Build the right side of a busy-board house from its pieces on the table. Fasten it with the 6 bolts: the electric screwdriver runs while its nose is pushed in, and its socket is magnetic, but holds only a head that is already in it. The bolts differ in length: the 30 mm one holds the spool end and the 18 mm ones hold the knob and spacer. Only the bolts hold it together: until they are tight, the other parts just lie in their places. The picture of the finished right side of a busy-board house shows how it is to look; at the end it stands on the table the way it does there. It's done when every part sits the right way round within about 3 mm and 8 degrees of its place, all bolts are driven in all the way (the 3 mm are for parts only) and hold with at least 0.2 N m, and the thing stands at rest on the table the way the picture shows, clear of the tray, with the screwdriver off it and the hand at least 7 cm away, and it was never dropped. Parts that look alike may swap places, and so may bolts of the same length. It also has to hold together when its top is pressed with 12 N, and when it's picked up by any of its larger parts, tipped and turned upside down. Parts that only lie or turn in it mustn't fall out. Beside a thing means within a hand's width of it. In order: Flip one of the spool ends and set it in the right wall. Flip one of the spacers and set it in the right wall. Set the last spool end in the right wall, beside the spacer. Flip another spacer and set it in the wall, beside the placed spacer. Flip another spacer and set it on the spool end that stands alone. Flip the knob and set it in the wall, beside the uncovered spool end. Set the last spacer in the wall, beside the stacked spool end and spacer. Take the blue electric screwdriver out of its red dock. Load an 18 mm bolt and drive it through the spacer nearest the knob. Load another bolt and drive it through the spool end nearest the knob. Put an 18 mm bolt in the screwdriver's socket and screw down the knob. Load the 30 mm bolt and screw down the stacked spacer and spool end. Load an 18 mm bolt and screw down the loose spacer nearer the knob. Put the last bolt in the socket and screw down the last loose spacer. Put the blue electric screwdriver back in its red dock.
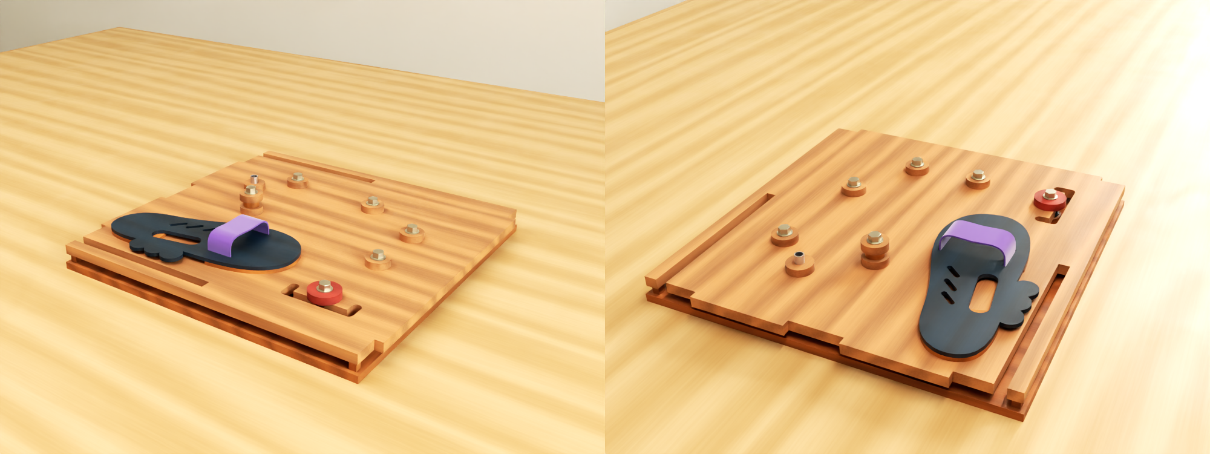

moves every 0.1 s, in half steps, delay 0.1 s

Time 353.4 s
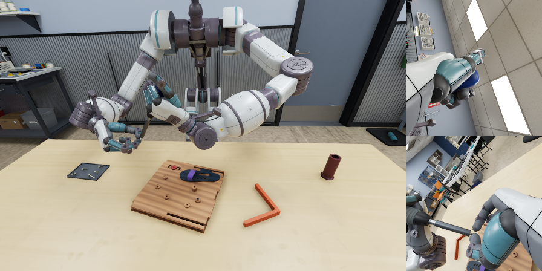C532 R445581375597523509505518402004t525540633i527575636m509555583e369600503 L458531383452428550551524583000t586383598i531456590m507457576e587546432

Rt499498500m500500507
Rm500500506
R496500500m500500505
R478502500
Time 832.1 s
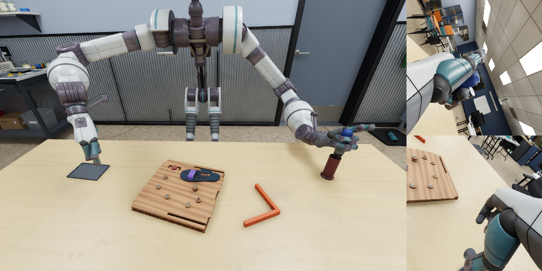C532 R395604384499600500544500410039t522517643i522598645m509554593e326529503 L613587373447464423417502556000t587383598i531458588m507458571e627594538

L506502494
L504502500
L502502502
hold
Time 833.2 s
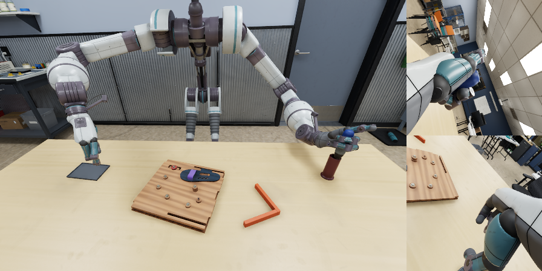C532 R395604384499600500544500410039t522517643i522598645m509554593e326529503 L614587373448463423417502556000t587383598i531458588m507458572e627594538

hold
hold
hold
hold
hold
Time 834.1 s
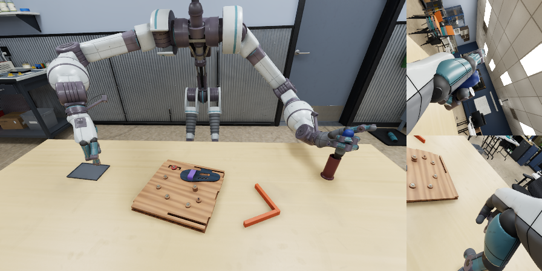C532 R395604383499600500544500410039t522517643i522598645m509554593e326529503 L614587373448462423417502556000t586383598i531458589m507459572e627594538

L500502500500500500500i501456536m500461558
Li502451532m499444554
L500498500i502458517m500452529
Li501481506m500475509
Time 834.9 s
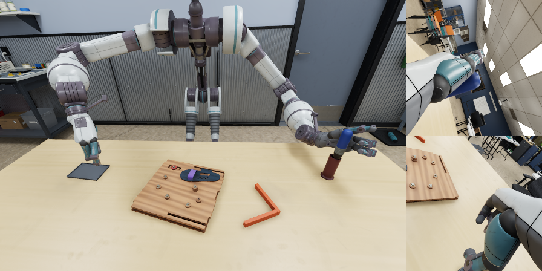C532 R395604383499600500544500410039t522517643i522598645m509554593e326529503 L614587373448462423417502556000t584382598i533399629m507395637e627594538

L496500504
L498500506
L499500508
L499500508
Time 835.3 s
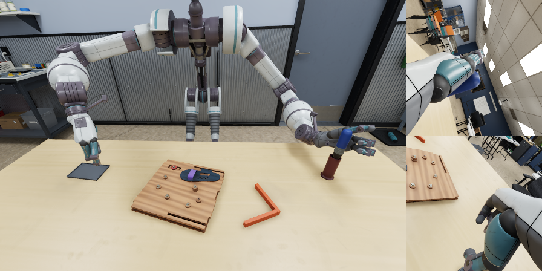C532 R395604383499600500544500410039t522517643i522598645m509554593e326529503 L613587374448463423417502556000t584382598i533399629m507395637e627594540

L497500508
L496500506
L498500504
L500500504
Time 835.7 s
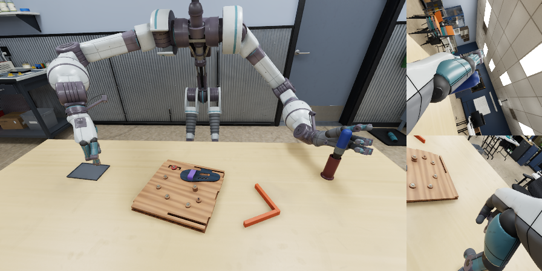C532 R395604383499600500544500410039t522517643i522598645m509554593e326529503 L613587376448463423417502556000t584382598i533399629m507395637e627594541

L509500507
L523500510
L543498519
L562498528
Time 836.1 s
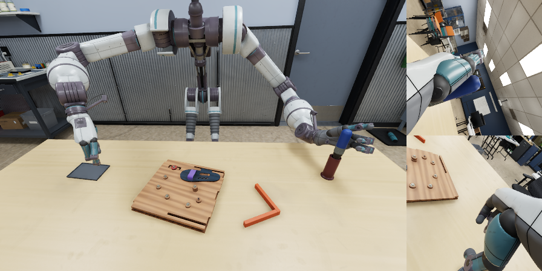C532 R395604383499600500544500410039t522517643i522598645m509554593e326529503 L618587378448462423417502555000t584382598i533399629m507395637e630591543

L575492533
L581484534
L575470533
L564460529
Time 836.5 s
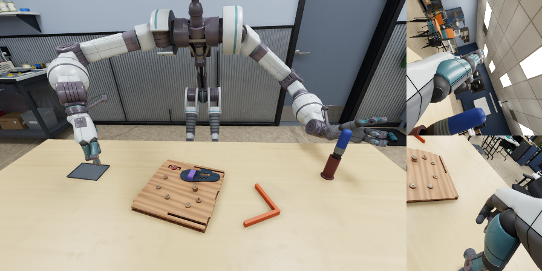C532 R395604383499600500544500410039t522517643i522598645m509554593e326529503 L635583386448463423417502556000t584382598i533399629m507395637e640578549

L548462523
L533472516e521464513
L519484509
hold
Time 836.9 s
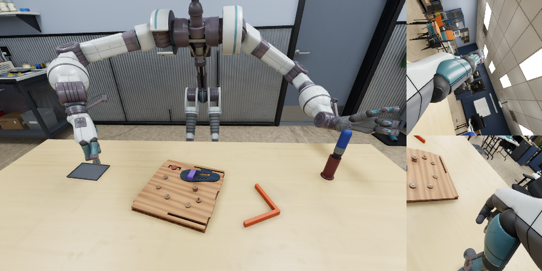C532 R395604383499600500544500410039t522517643i522598645m509554593e326529503 L643577389448463423417502556000t584382598i533399629m507395637e644570552

L500500500
hold
hold
hold
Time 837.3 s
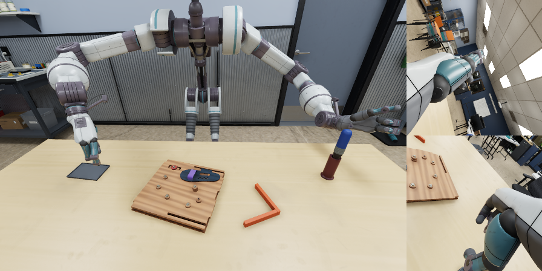C532 R395604383499600500544500410039t522517643i522598645m509554593e326529503 L643577389448462423417502555000t584382598i533399629m507395637e644570552

hold
hold
hold
hold
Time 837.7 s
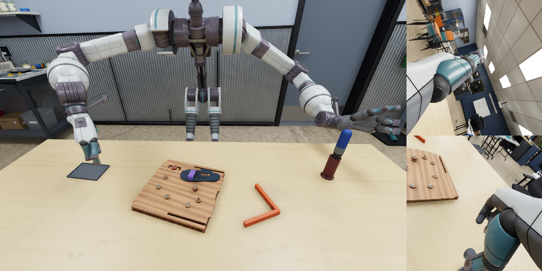C532 R395604383499600500544500410039t522517643i522598645m509554593e326529503 L643577389448462423417502555000t584382598i533399629m507395637e644570552

done
